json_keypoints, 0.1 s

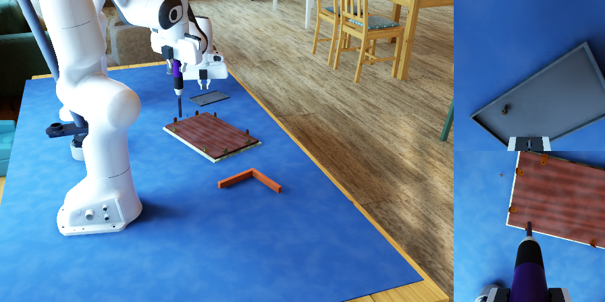R 332 33 255, 0 9 -100, 55 -83 -8, 31. L 495 330 55, -1 -6 -100, 96 -28 1, 2. Camera 60 -1442 758, 25 84 -49, 96 -29 -2
{"right": {"points": [332.2, 21.4, 374.6, 318.3, 53.9, 257.1, 346.7, 11.2, 253.2]}, "left": {"points": [495.6, 337.4, 175.0, 505.4, 327.3, 55.4, 484.4, 333.4, 55.1]}}

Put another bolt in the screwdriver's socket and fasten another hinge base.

{"right": {"points": [372.5, -16.3, 385.1, 366.7, 21.7, 270.9, 377.8, 5.1, 266.7]}, "left": {"points": [502.9, 333.0, 191.1, 510.1, 309.7, 73.2, 490.4, 313.4, 73.0]}}
